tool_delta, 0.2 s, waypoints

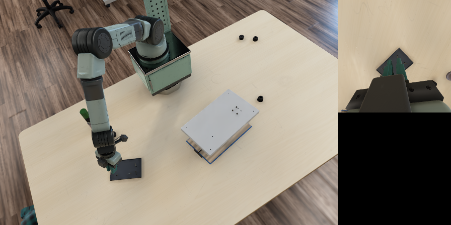R -378 975 380, -16 97 -18, -86 -5 50, 13. Camera 1084, -11 83 55, 99 13 0

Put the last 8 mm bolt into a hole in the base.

R498509545505498500500
